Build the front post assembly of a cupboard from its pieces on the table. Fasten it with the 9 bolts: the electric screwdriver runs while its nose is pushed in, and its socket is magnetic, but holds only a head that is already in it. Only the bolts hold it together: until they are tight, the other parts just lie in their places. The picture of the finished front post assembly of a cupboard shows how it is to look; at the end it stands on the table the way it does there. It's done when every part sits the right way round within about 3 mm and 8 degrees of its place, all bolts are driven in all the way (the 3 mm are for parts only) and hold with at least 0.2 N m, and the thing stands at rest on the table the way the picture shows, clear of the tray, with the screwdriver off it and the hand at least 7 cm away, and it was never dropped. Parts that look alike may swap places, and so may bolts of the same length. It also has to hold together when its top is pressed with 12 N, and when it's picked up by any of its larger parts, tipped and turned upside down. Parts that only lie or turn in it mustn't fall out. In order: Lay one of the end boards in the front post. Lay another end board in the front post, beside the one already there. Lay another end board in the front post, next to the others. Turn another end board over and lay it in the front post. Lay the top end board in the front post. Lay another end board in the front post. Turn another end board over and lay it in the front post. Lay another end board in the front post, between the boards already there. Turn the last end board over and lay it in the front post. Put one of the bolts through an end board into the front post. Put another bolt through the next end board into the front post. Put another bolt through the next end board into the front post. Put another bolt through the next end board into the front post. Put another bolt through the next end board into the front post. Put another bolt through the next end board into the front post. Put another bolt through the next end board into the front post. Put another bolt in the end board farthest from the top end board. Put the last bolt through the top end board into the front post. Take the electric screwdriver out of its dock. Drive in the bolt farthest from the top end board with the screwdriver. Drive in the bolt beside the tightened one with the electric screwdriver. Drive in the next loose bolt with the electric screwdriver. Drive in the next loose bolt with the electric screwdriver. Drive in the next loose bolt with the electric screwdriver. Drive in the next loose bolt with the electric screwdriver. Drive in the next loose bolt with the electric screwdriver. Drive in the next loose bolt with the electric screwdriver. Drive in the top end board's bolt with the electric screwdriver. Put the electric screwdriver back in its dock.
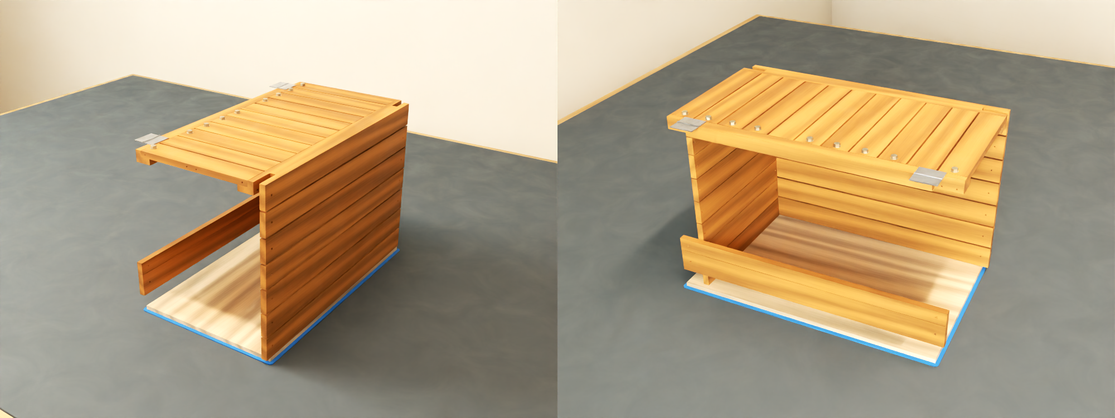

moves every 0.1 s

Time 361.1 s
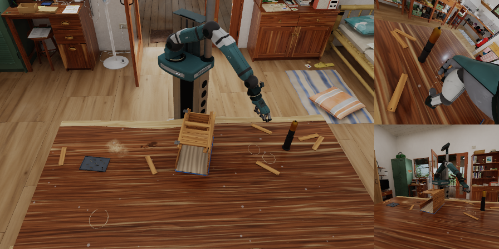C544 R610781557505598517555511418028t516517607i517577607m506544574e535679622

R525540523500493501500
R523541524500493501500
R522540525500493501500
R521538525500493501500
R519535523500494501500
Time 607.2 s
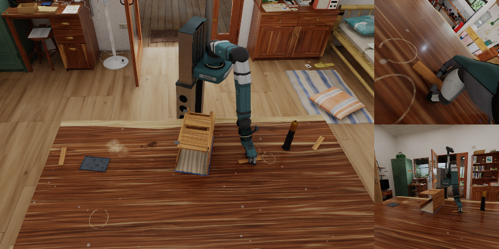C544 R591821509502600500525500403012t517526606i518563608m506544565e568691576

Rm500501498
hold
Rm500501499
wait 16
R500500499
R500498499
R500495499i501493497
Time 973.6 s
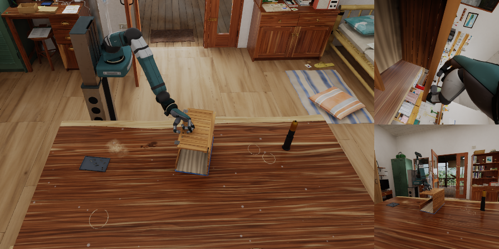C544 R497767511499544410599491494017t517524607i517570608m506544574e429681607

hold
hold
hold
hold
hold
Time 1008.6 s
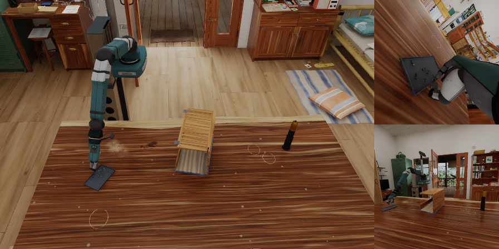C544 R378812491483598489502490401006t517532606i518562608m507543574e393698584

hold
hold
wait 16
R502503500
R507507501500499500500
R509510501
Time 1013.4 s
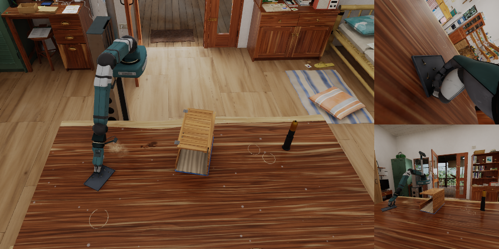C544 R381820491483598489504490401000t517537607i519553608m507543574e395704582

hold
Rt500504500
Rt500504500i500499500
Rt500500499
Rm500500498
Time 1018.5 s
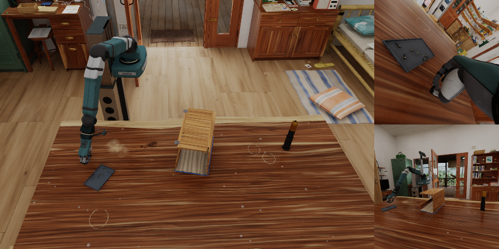C544 R363813503495600494476493403000t518539606i519552608m507543572e386695587

R479504514501509496500
R486506510501506498500
R491507507500503499500
R495507504500502499500
R497507502
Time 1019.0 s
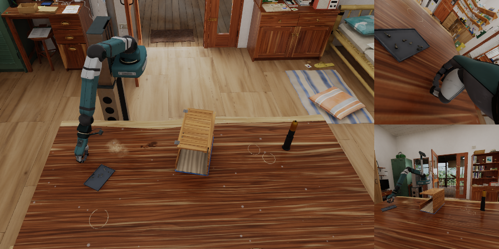C544 R358817507498600495468495405000t518539606i519552608m507543572e382695588

R498507501
R499508500
R500508500500500500500
R500508500
R500505500
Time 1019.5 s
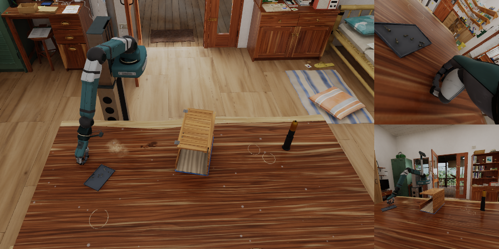C544 R357821507498600495468495406000t518539606i519552608m507543572e381699587

hold
hold
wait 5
Rt500501500
Rt500498500i500502500
Rt500496500i500504500
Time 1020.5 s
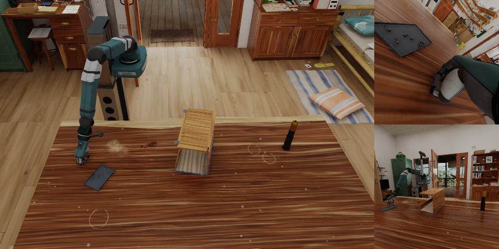C544 R357821507498600495468495406000t518538606i519552608m507543572e381699587

hold
hold
Ri499502501
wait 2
Ri500502501
R500499500
R501496500
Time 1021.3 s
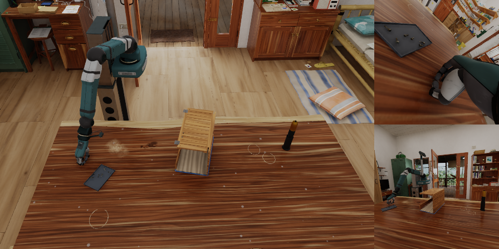C544 R358821507498600495468495406000t518535606i519556608m507544572e381699587

R501492500t500502500i500502500
R500488501t500501500m500500501
R500487501
R500492500i499500500m500500502
hold
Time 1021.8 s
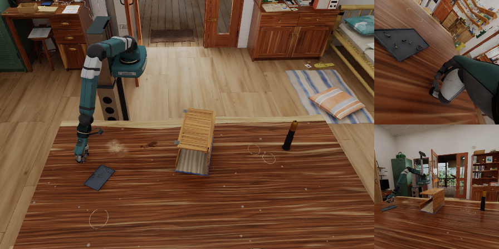C544 R358816507498600495468495406000t518536606i519558608m507543573e382695588

Rt500500501
hold
Rm499500500
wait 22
R498498501498501500500
R494494502496503500500
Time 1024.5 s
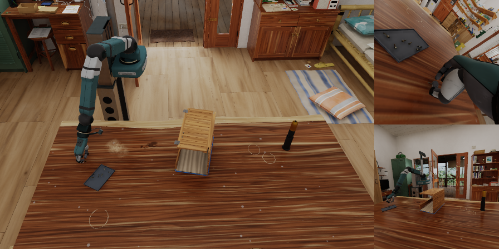C544 R357816507498600494467494406000t518536607i518558608m506543574e382695589

R492492504495504499500
R493492504494504499500
R495495503496503500500
R498498501498501500500
hold
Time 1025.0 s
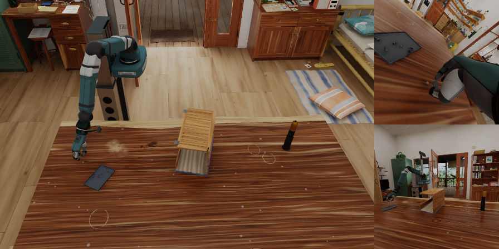C544 R355812508498599487462487408000t518536607i518558608m506543574e380692590

R500500500
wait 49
R501500500
R505504498500499500500
R510509496500498500500
R509511496
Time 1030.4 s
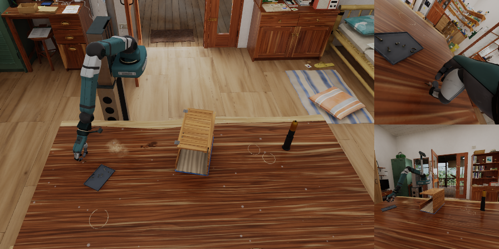C544 R357814507498599487463487408000t518536607i518558608m506543574e381693589

R506510498500499500500
R503509499
R501508500
R501509501
R500508501
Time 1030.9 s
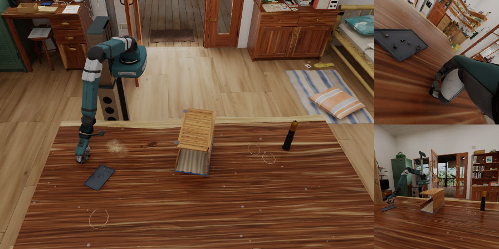C544 R358820507499599487464487408000t518536607i518558608m506543574e381698588

R499504500
R499501500
hold
hold
hold
hold
hold
hold
Rt500500499
hold
hold
hold
Rt500500501
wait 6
R501500500
R502500500
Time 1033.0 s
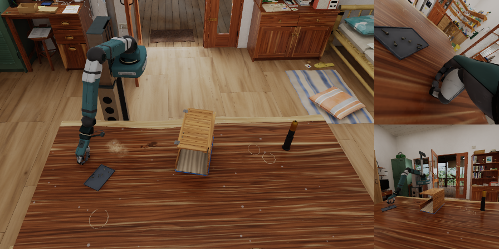C544 R358821507498599487464487408000t518536607i518558608m506543574e381699587

R502500500
hold
hold
hold
hold
Rt500500499
hold
hold
hold
Rt500500501
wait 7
Rt500501500i501497500
Rt500504500i501494500
Rt500504500
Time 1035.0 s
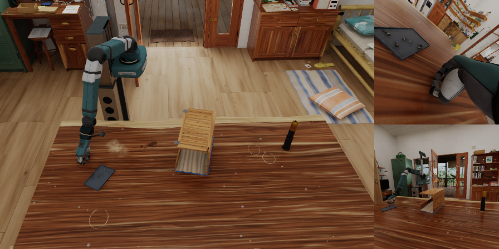C544 R359821507499599487464487408000t518538607i519554609m506543574e381699587

Rt500504500i500496499
Rt500504500
Rt500500499
Rt500501498i501497498m500500498
Ri501496498m500500497
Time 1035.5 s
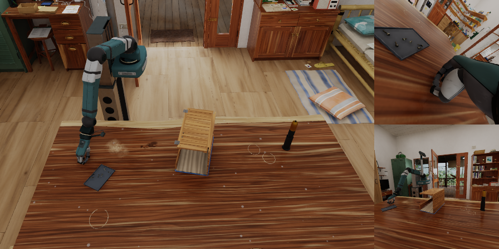C544 R359821507499599486464487408000t518540606i519552608m506543573e381699587

Rm500500497
Rm500500497
Rm500500497
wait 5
Ri500498499
R500498500
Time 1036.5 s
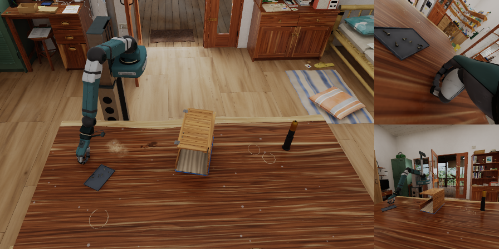C544 R359821507499599486464487408000t518539606i519552608m506543569e381699587

R501497500m500500501
R501495500t500501499i500499499
R500494500m500500502
R500494499
R500495499
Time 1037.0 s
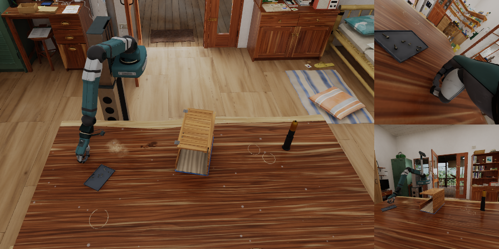C544 R359818507499599486464487408000t517539606i519552608m506543570e382697588

Rt500501500m500500501
hold
Rm500501501
hold
hold
Rm500500501
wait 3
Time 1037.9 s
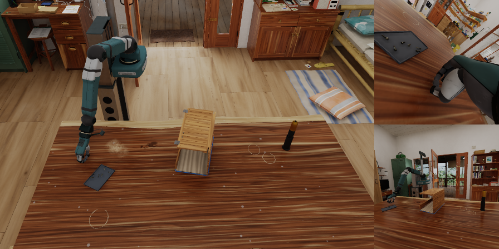C544 R359818506499599486464487408000t517539606i519552608m506543572e382696588

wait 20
R500498500
R501490500500499500500
R504481499500498501500
R511475497500496502500
R518472495499493503500
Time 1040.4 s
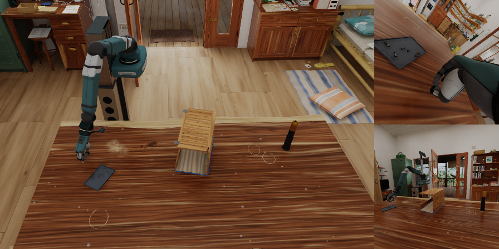C544 R361811506497599486467486407000t517539606i519552608m506543572e384691589

R524468493499491505500
R527466492499490505500
R528467493499490505500
R530468494498490505500
R530467494498490506500
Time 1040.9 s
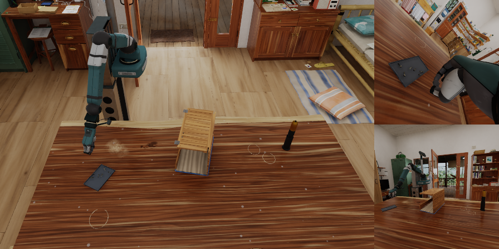C544 R374793502490598483486481403000t518539606i519552608m506543572e392678594

R530467494498490506500
R531468495499490505500
R531469496499490505500
R532469496498490506500
R532471496497489506500
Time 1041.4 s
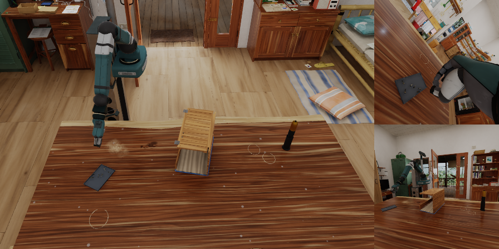C544 R390776499484596477507478403000t518539606i519552608m506543572e400668600

R534473497497489507500
R537476498497488507500
R540481499497487508500
R541487500496487508500
R542490499496487508500
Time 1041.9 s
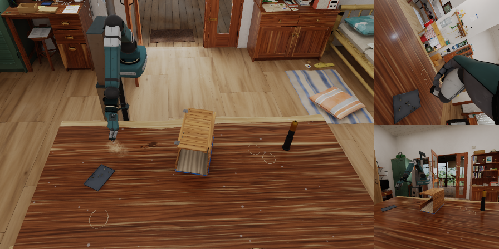C544 R409764497476591467532475409000t518539606i519552608m506543572e408662604

R542493499496487508500
R541497500495487508500
R541500503495488507500
R541501506495488507500
R540501507495488507500i500499500
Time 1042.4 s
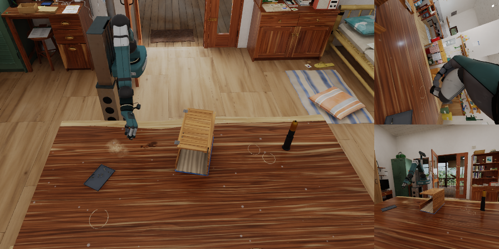C544 R430762497473584453556474421000t518539606i519552608m506543572e416662605

R539501507495488507500
R539500507495488507500
R539499508494488507500
R538499510494489507500
R538500511494489506500
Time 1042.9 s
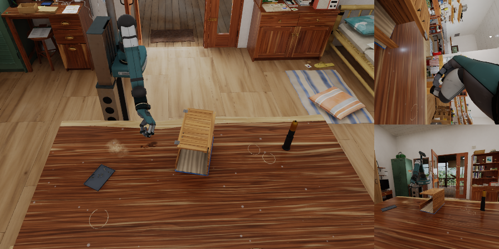C544 R450762500473575439575477438000t517539606i519552608m506543572e424663606

R537501511494489506500
R536501512494489506500
R535501513494490506500
R533502514494490506500
R533503515494490506500
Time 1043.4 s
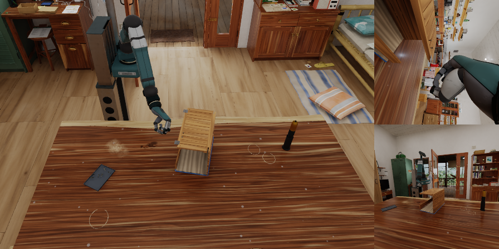C544 R469762505478565427588481456000t517539606i519552608m506543572e432664607

R533503516493490506500
R534502516493490506500
R535500516493490505500
R535500516493490505500
R533500516493491505500
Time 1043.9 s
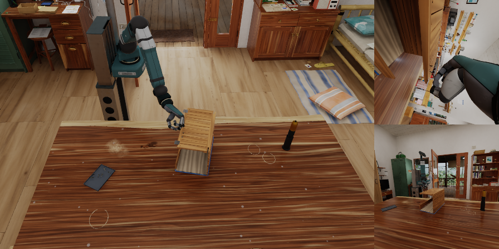C544 R487762513486553416596487475000t517539606i519552608m506543572e439666609

R530501515493492504500
R523502513495493503500
R515503509497496503500
R508506505498498501500
R503509502499499500500
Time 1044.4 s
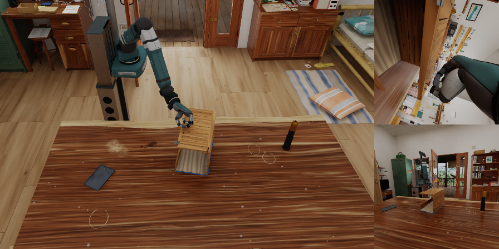C544 R498764518492545411599491486000t517539606i519552608m506543572e444668610

R501510501
R500509501
hold
hold
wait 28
R499501500
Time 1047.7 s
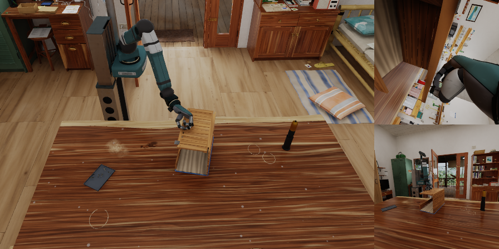C544 R498767518492545411599491486000t517539606i519552608m506543572e445670609

hold
hold
hold
hold
hold
hold
hold
hold
hold
hold
hold
hold
hold
hold
hold
hold
hold
hold
hold
hold
hold
hold
hold
hold
hold
hold
hold
hold
hold
hold
hold
hold
R500500501
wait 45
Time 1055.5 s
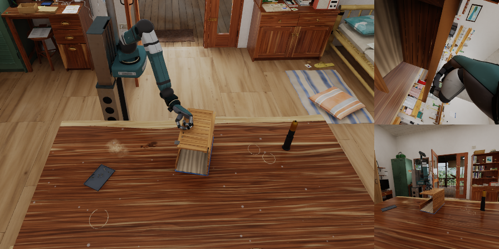C544 R498767518492545411599491486000t517539606i519552608m506543572e445670609

Ri500499499
hold
Rt500499500i500501500
Rt500497500i500503500
Rt500494500i499505500
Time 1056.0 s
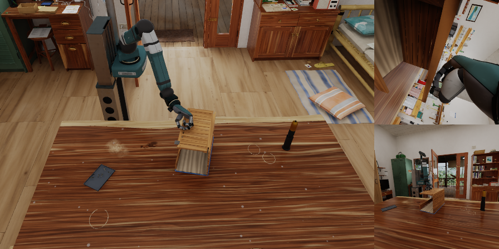C544 R498767518492545411599491486000t517537606i519554608m506543572e445670609

Rt499485500i498516500m500500501
Rt499488500m500500502
Rt500492500
hold
hold
hold
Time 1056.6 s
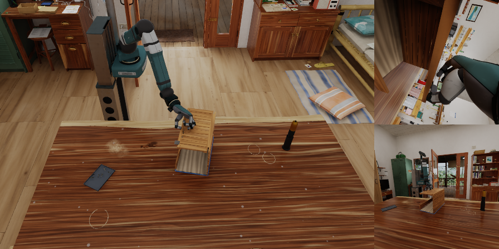C544 R498767518492545411599491486017t517525606i517569608m506543574e445670609

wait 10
Rt499499500
hold
hold
Rt501500500
hold
hold
hold
hold
hold
Rt500501500
hold
hold
hold
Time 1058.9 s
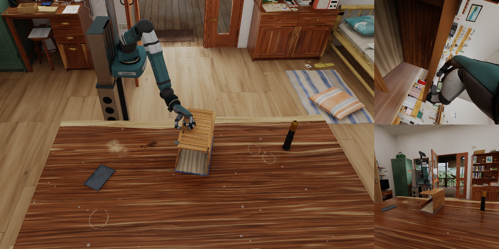C544 R498767518492545411599491486017t517525606i517569608m506543574e445670609

R500499500
R500497501
R499494501
R499491500
R500487499
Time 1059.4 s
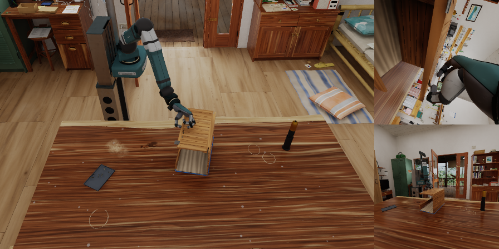C544 R498764518492545411599491486017t517525606i517569608m506543574e444669610

R500485500
R500488500
R500494500
hold
hold
hold
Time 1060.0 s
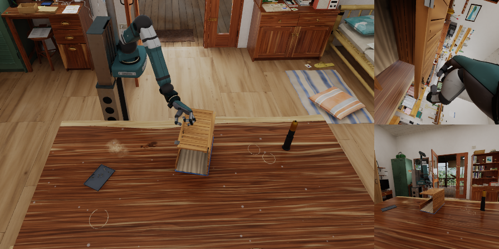C544 R498760518492545411599491486017t517525606i517569608m506543574e443666612

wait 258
R500500500501500500500
R499499500503501499500
R499499499506502497500i500499499
R499499498509504495500t500501500
R499499497512505494500
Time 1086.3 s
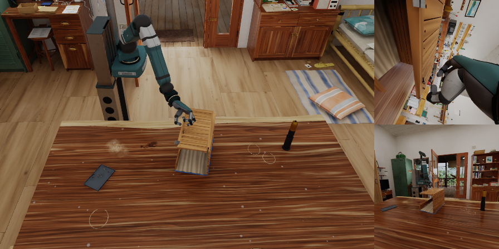C544 R497761518491552415598488482016t517525606i517569607m506543574e442665612

R499498496513506494500t500504499i500496499m500500499
R498498496514507493500t500508497i501492497m500500497
R498499496514508493500t501514495i502487495
R498499496514508493500t501513495i502488495m500500497
R498499496514509493500t501507498i501493498m500500497
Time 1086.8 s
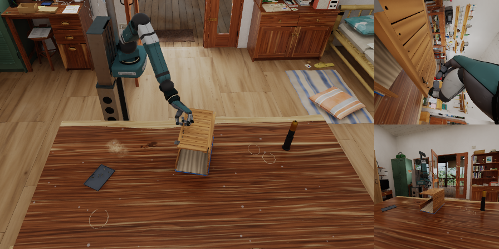C544 R496761517489573432592482466000t518538602i519556603m506543570e440664613

R497499497514509493500t499490504i498508505m500500504
R498499497514509494500t500489505
R499499496513509494500t500493504i499507504
R498500496513510494500
R497500496513510494500t500499500
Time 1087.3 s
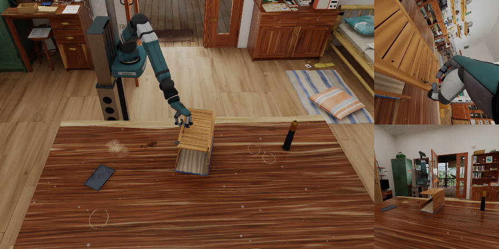C544 R495761515490589455582482446008t518531607i518563608m506543574e439664612

R497499496512511494500t500503499i500496499m500500499
R497499497512511494500t500501500i500499500m499500500
R497500497511510495500t500504499i500497499m500500499
R498500497509508496500t500507497i501495497m500500497
R499500497507507497500t501509496i502492496
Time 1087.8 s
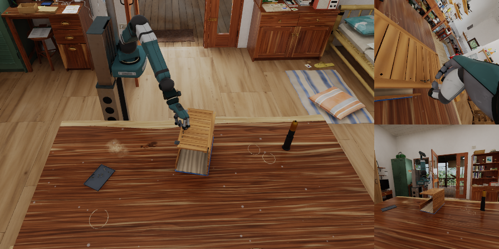C544 R494761515493597476568487428002t518535605i518559607m506543573e439665610

R499500498505505498500t500498501i500502501m500500502
Rm500500502
R499500500501501500500m500500502
Rm500500501
hold
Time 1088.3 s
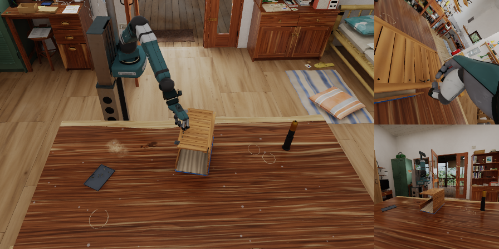C544 R493762514494598481565489424004t518533606i518561607m506543574e439666609

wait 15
R501500500
R503503503499497501500i500499500
R506507506498495503500i499500500
R507510507497495503500t500502499i500498499m500500499
R506510506498496502500t500501500i500499500m500501500
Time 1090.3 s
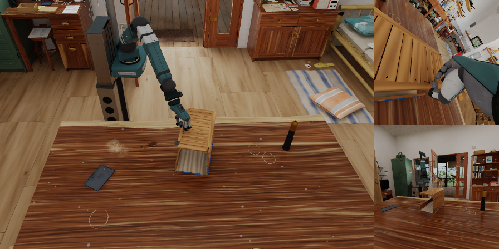C544 R496765516492597478570489429003t518534606i518560607m506543574e440667609

R503509504499498501500
R501509502m500500501
R501509501
R501508500
R500505500
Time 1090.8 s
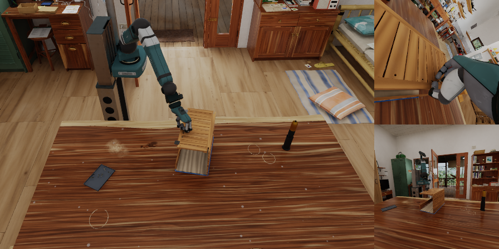C544 R496769517492597477571490430003t518534606i518560608m506543575e441668608

R500502500
hold
hold
hold
R500500500
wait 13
Ri500499500
Rt500504500i501495500
hold
Ri501495500
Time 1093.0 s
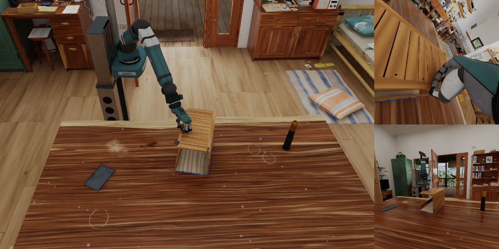C544 R496769517492597477570490430000t518537606i519556608m506543574e441669608

Rt500502500i500495500
Ri500495500
Rt500497500i499500500
Rt500499500i500499500m500500498
Rt500501500
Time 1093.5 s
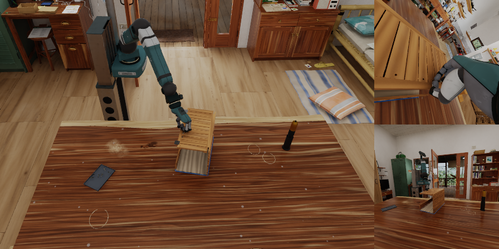C544 R496769517492597477570489430000t518537606i519552608m506543573e441669608

Rm500500498
hold
Ri500499499m500500499
hold
Rm500500499
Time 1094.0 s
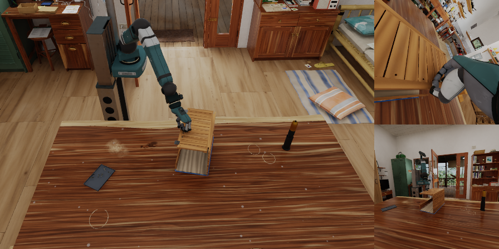C544 R496769517492597477570490430000t518538606i519551607m507544572e441669608

Ri500499500
hold
hold
R500500500
hold
